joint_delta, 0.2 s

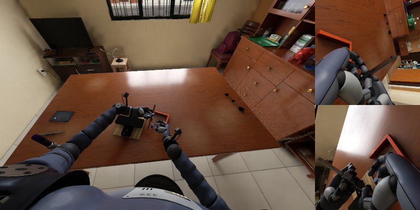R joints -3 9 -44 104 -25 -28 144, 459 87 126, 43 90 -3, 78 -39 -49, 15, tips 17 26 107, 17 68 108, 6 44 74, -10 40 66, -21 39 59. L joints 20 35 -31 81 113 -62 28, 482 95 155, -42 -91 0, -78 37 50, 3, tips 18 -34 106, 18 -60 107, 6 -45 63, -10 -43 56, -22 -42 51. Torso joints 752. Base. Head 9 50. Camera 126 11 699, 63 10 -77, 16 -99 0

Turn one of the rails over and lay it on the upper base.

R497443509470463487493501t500500500i500500500m500500500r500500500l500500500 L500500499501499501501497t501490495i502511493m500500500r500500500l501500500 E500500
